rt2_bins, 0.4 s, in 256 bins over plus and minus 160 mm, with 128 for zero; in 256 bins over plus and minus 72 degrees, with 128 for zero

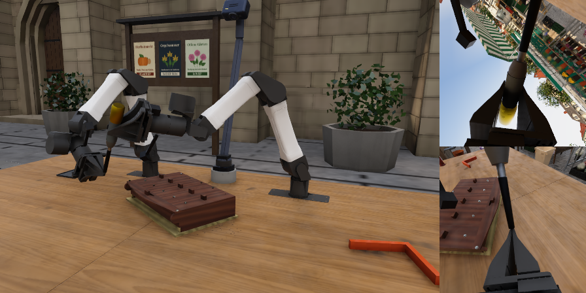R 408 -228 110, 34 78 -53, 93 -36 8, 1. L 438 -160 244, 72 -66 19, 68 62 -40, 29. Camera 1119 433 368, -91 -37 -19, -38 93 1

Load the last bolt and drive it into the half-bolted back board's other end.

0 128 128 129 129 128 128 198 128 128 127 128 128 128 172
